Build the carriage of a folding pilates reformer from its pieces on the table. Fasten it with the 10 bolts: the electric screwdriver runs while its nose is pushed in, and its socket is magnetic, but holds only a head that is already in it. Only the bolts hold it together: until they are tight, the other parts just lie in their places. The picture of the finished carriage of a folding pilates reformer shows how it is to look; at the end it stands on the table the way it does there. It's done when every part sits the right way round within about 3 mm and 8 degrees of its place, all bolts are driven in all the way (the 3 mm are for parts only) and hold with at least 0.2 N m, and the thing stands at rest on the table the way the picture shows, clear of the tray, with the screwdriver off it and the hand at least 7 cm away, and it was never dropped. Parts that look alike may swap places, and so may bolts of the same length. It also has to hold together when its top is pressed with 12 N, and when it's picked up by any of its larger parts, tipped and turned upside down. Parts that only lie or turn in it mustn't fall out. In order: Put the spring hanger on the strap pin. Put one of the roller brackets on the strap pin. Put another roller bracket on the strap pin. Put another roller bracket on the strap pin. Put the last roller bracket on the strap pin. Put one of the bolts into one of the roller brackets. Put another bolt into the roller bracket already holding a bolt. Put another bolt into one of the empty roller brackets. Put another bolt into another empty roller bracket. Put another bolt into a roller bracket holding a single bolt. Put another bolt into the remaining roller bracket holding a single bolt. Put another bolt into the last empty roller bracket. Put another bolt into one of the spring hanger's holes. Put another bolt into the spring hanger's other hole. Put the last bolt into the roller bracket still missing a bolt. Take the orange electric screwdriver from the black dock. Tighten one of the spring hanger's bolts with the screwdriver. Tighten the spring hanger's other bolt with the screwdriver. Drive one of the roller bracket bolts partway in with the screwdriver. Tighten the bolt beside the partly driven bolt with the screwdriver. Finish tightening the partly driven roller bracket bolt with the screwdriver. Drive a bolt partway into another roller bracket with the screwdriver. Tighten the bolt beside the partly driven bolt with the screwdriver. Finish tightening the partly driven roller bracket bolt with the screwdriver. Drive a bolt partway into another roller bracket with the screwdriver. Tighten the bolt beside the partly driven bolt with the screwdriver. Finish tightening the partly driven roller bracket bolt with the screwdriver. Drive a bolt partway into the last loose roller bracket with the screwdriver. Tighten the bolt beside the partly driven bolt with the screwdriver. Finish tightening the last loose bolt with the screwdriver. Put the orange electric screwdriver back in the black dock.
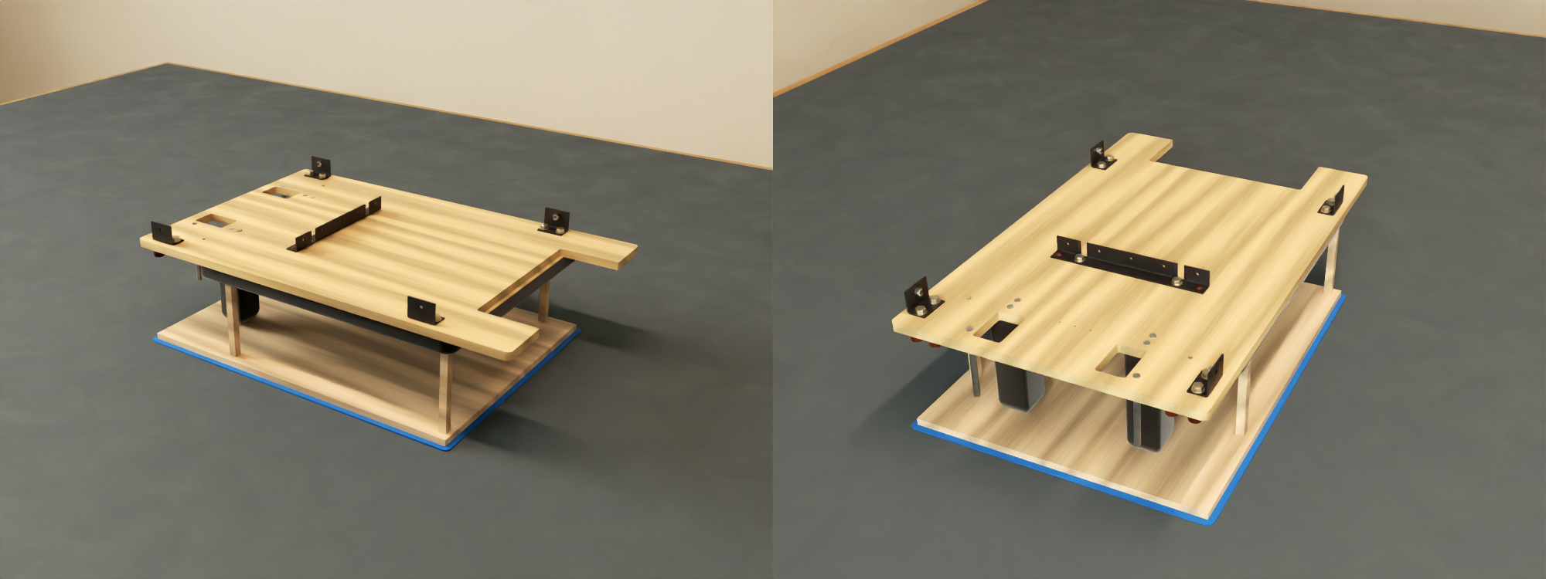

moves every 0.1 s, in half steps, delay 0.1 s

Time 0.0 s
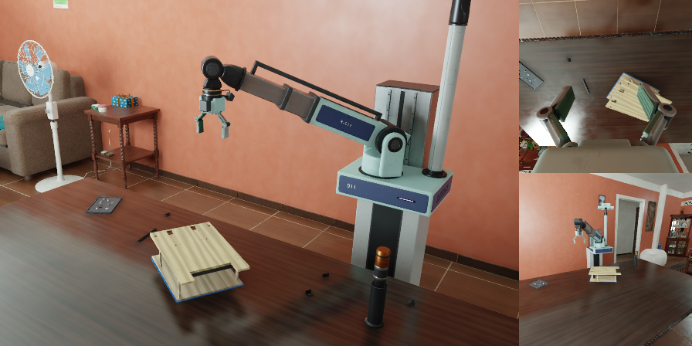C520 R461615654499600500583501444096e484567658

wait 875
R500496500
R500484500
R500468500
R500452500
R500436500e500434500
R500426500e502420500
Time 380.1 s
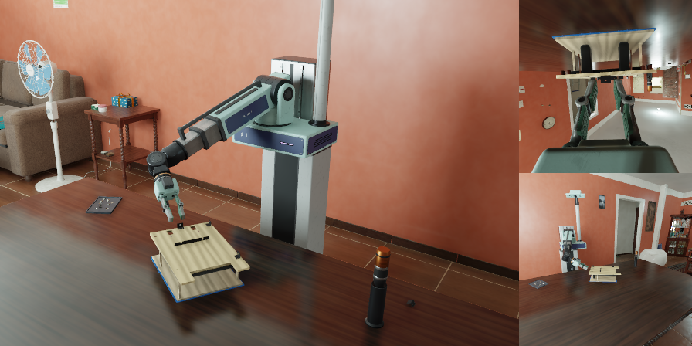C520 R434671614538547421590498543026e430635674

R500492498512510488500
R501488496522518480500
R503486494532526471500
R503484494540534463500
R503484493547542458500
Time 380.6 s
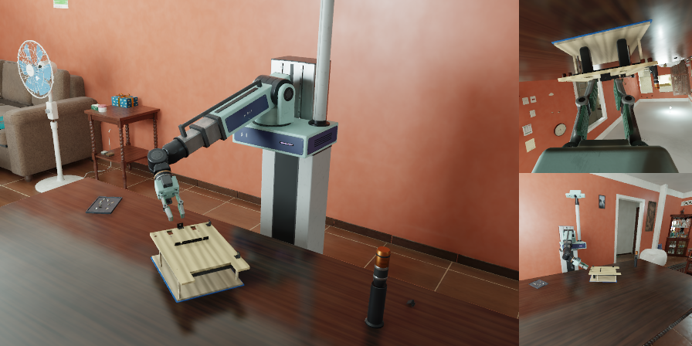C520 R435669614536553424593482532026e431630672

R503486493549548454500
R504488491549550456500
R504490491549552458500
R504492491548554460500
R506492491548558460500
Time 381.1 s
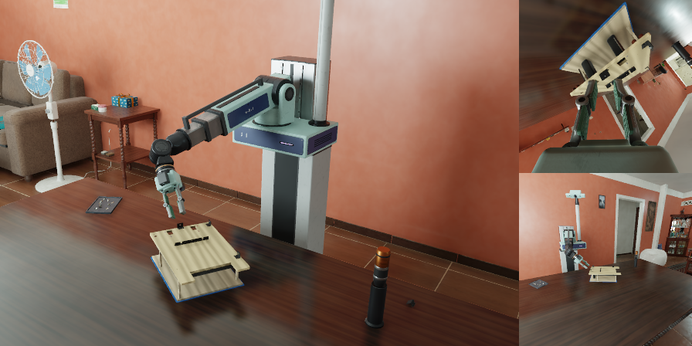C520 R436667612531568433587451490026e435621666

R506494491548560462500
R506494491548564462500
R504496491547566466500
R504494491545570468500
R504496491544570472500
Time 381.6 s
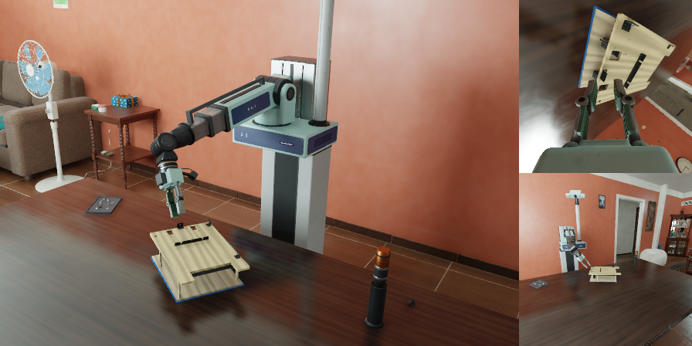C520 R437665610524582447558445440026e439614658

R504496491542570473500
R504498491539570477500
R504498489539572479500
R506498489538574481500
R504498489540578483500
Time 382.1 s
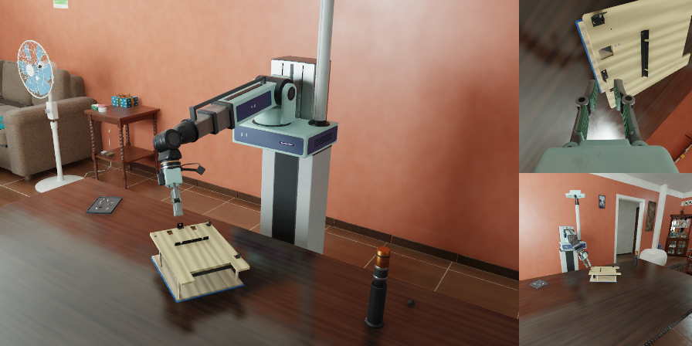C520 R437665608517591461516458410026e442610651

R504500489538578485500
R504500489535578488500
R504500489532576492500
R504500491531576496500
R504500491531578498500
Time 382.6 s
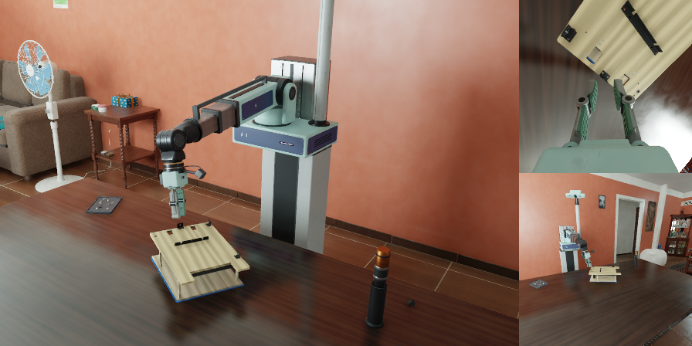C520 R438665606509598480459485410026e446606638

R506502491531580500500
R506502491528576503500
R503504493524568504500
R503504494519556506500
R503504496513542505500
